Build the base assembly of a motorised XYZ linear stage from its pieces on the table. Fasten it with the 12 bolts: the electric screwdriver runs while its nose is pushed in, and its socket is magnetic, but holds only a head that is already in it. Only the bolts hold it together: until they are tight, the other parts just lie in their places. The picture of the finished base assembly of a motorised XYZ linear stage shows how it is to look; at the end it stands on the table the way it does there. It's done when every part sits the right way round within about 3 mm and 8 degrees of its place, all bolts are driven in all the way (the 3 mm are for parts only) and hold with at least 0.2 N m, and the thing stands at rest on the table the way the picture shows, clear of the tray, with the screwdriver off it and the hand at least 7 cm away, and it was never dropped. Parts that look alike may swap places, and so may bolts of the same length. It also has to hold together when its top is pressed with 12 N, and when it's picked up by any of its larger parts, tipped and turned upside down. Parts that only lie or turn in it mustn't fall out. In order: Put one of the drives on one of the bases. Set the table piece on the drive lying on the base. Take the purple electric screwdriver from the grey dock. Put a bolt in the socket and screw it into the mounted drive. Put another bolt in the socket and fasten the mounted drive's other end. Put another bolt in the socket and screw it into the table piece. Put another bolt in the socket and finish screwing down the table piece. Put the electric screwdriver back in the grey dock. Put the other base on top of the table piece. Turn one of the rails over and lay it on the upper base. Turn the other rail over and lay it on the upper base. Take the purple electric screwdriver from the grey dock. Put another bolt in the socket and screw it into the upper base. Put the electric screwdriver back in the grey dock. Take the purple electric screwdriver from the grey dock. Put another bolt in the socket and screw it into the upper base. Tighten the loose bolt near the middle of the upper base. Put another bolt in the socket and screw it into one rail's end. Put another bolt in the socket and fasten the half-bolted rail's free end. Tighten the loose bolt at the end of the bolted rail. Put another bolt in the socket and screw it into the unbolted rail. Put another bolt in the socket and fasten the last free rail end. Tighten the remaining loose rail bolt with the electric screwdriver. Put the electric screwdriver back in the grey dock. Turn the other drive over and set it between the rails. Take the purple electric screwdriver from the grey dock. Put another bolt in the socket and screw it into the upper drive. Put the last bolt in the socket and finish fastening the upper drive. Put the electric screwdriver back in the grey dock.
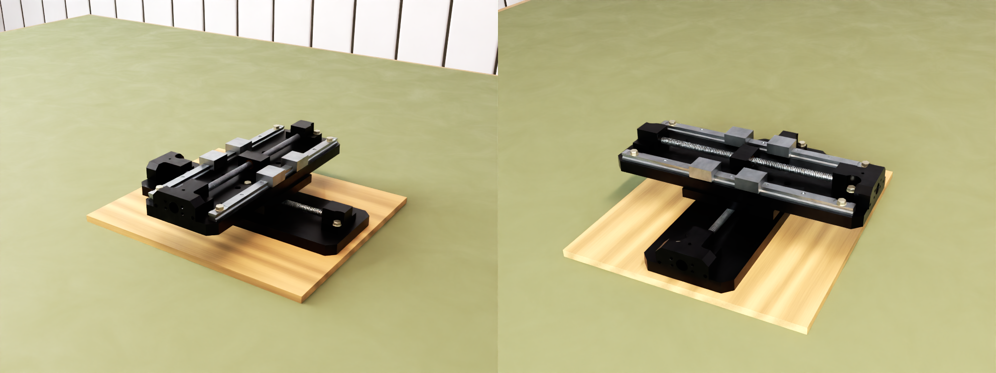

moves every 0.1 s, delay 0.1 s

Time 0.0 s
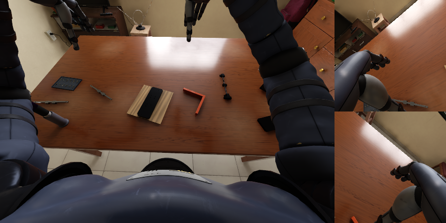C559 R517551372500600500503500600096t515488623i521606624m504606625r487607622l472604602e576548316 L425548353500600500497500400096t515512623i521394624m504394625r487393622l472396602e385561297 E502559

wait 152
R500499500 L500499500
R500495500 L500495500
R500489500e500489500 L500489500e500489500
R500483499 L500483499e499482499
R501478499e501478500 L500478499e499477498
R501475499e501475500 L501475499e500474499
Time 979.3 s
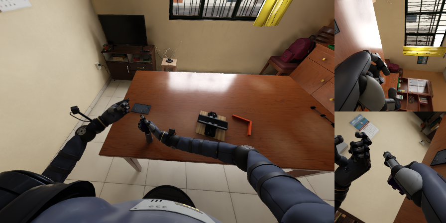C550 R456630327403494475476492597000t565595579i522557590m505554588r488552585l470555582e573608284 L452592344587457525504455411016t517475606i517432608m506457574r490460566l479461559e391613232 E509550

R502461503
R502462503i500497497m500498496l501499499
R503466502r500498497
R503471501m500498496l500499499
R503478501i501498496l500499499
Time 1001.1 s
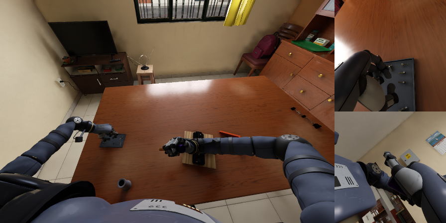C550 R502600279452473416442439553000t565596578i521545585m505541581r489539576l471545575e600588285 L409666330510598486409503460003t518466606i518440608m507457574r490460566l479461559e376597255 E509550

hold
hold
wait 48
L501503498499500500500
L503512493498500500500
L504517491
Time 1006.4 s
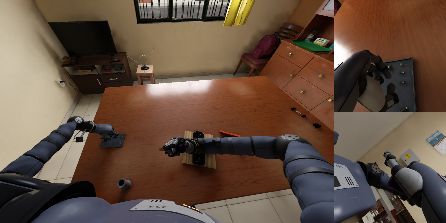C550 R502600279452473416442439553000t565596578i521545585m505541581r489539576l471545575e600588285 L409667330510598486408504461003t518466606i518440608m507457574r490460566l479461559e377598256 E509550

L503516493
L501510497
L501505499
hold
hold
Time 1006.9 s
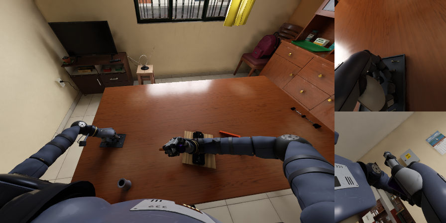C550 R502600279452473416442439553000t565596578i521545585m505541581r489539576l471545575e600588285 L410674327510598484408503461003t518466606i518440608m507457574r490460566l479461559e379601255 E509550

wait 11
L500501501
L500502501
Lt500498501i500502500
Lt500499500i500502499
Lt500496499i501504498m500500498r500500498l500500498
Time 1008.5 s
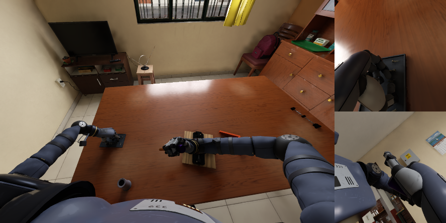C550 R502600279452473416442439553000t565596578i521545585m505541581r489539576l471545575e599589285 L410674328510598485408503461002t518465606i518441608m507457574r490460566l479461559e379601256 E509550

Lt500494497i501506497m500500497r500500497l500500497
Lt500496498i501504498m500500497l501500497
Lt500497499i500503499m500500497r500500497l501499497
Lt500498500i500502500m500500497r500500497
L501500500t500498500m500500497l500500498
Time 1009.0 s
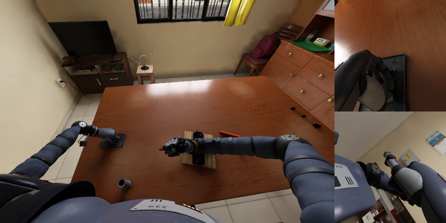C550 R502600279452473416442439553000t565596578i521545585m505541581r489539576l471545575e600588285 L410674328510598484408503461000t518460604i519446606m507457570r490460562l480460555e379601256 E509550

Lt500497499i500503499m500500497r500500497l500500498
L500501499t500496499i501504499m500500497l500500498
Lm500500497r500499497l500500498
Lm500500497l500499498
Lm500499498
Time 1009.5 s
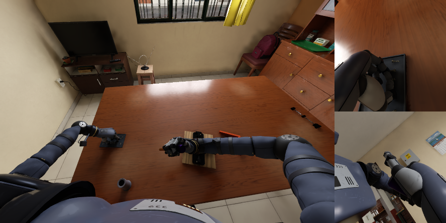C550 R502600279452473416442439553000t565596578i521545585m505541581r489539576l471545575e599589285 L410674328510598485408503461000t518460605i520446607m507457565r491459558l479460552e379601256 E509550

Li500504498m500499498r499499498
L500502500m500499499l499499499
Lm500499499r499499499
Lr500498499
hold
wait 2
